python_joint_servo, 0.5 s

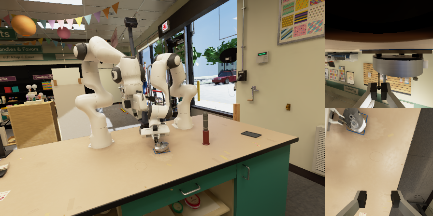R joints 6 -7 15 133 4 53 -79, 522 -181 1049, 0 4 -100, 99 12 0, 42. L joints 56 26 12 148 -129 70 -10, 336 -25 825, 89 -31 -33, 33 95 0, 6. Camera 1318 -375 1227, -91 38 -18, 40 91 -7
right.servo_j([0.102, -0.117, 0.255, 2.323, 0.076, 0.919, -1.384])
right.gripper.move(0.042)
left.servo_j([0.985, 0.445, 0.205, 2.575, -2.253, 1.213, -0.169])
left.gripper.move(0.006)

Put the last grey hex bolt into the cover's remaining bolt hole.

right.servo_j([0.101, -0.117, 0.257, 2.322, 0.068, 0.919, -1.374])
left.servo_j([0.986, 0.463, 0.204, 2.567, -2.257, 1.221, -0.162])
left.gripper.move(0.000)
